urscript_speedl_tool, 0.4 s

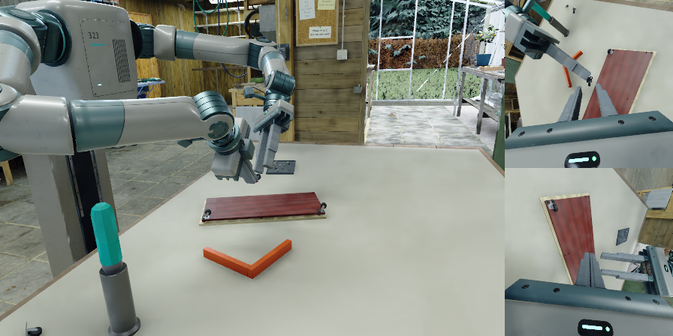R -20 285 818, 24 70 67, 23 -71 66, 0. L 15 270 861, -23 71 -67, -51 50 70, 35. Base. Camera 1156, -2 30 95, 100 5 0

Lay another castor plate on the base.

speedl(in_tool([0.000, 0.000, 0.000, 0.00, 0.00, 0.00]), a=5) # right
rq_move(255) # right
speedl(in_tool([-0.002, 0.001, 0.012, -0.01, 0.01, 0.01]), a=5) # left
rq_move(202) # left
set_base([0.000, 0.000, 0.000])
